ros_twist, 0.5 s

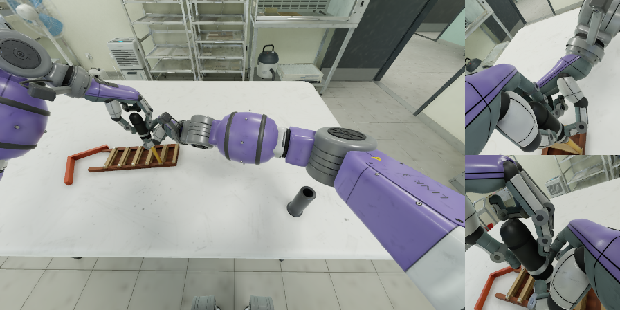R 529 271 901, -20 85 -48, 97 23 0, 14, tips 18 26 107, 17 66 107, 7 45 63, -10 43 56. L 532 262 951, -2 -6 -100, -65 76 -3, 22, tips 15 -24 125, 24 -63 125, 6 -61 126, -10 -43 56. Base. Head 0 50. Camera 183 0 1236, 64 0 -77, 0 -100 0

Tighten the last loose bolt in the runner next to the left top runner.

right_twist: {linear: {x: 0.000, y: -0.001, z: 0.000}, angular: {x: 0.00, y: 0.00, z: 0.00}}
right_gripper: {position: 0.000}
right_thumb: {thumb_x: 0.000, thumb_y: 0.000, thumb_z: 0.000}
right_index: {index_x: 0.000, index_y: 0.000, index_z: 0.000}
right_middle: {middle_x: 0.000, middle_y: 0.000, middle_z: 0.000}
right_ring: {ring_x: 0.000, ring_y: 0.000, ring_z: 0.000}
left_twist: {linear: {x: 0.000, y: 0.000, z: 0.000}, angular: {x: 0.00, y: 0.00, z: 0.00}}
left_gripper: {position: 0.035}
left_thumb: {thumb_x: 0.000, thumb_y: 0.033, thumb_z: 0.004}
left_index: {index_x: 0.001, index_y: -0.025, index_z: 0.003}
left_middle: {middle_x: 0.000, middle_y: -0.031, middle_z: 0.004}
left_ring: {ring_x: 0.000, ring_y: 0.002, ring_z: 0.004}
cmd_vel: {linear: {x: 0.000, y: 0.000}, angular: {z: 0.000}}
head: {pan: 0.00, tilt: 0.00}
